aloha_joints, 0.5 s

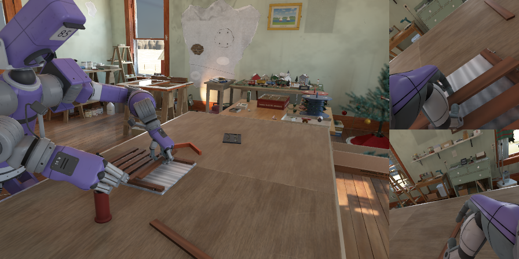R joints 113 67 -74 104 91 -36 61, 606 -177 969, 10 78 -62, 99 -13 -1, 23, tips 16 20 107, 17 73 108, 7 44 74, -10 40 66. L joints 82 72 -57 127 54 -73 52, 465 256 797, -14 0 -99, -99 4 14, 11, tips 17 -28 107, 17 -64 108, 6 -45 63, -10 -43 55. Torso joints 306. Base. Camera 960 -598 1237, -36 88 -29, 92 39 2
[1.434, 1.252, -0.988, 2.214, 0.937, -1.273, 0.911, 0.12, 0.017, -0.028, 0.107, 0.017, -0.064, 0.108, 0.006, -0.045, 0.063, -0.010, -0.043, 0.055, 1.964, 1.170, -1.293, 1.812, 1.587, -0.633, 1.057, 0.24, 0.016, 0.020, 0.107, 0.017, 0.073, 0.108, 0.007, 0.044, 0.074, -0.010, 0.040, 0.066, 0.306, 0.000, 0.000, 0.000]

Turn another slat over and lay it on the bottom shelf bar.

[1.374, 1.271, -1.002, 2.211, 0.876, -1.178, 0.930, 0.00, 0.017, -0.033, 0.104, 0.019, -0.057, 0.105, 0.006, -0.045, 0.063, -0.010, -0.043, 0.056, 1.964, 1.170, -1.293, 1.812, 1.587, -0.633, 1.057, 0.24, 0.016, 0.020, 0.107, 0.016, 0.073, 0.108, 0.007, 0.044, 0.074, -0.010, 0.040, 0.066, 0.306, 0.000, 0.000, 0.000]
